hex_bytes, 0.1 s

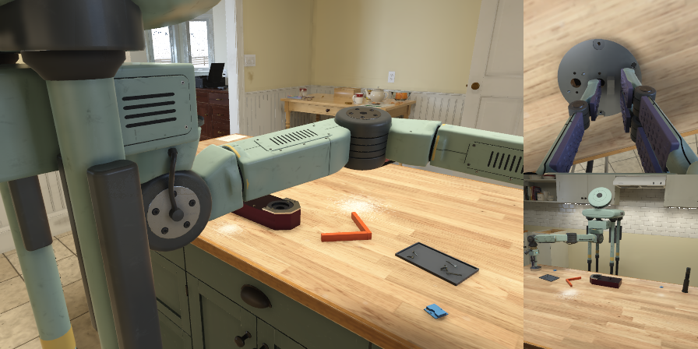R 489 411 445, 0 100 0, 45 0 -89, 22. Base. Camera 1222, 0 32 95, 100 1 0

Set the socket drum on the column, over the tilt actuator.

7F7805818800800800D17800800800
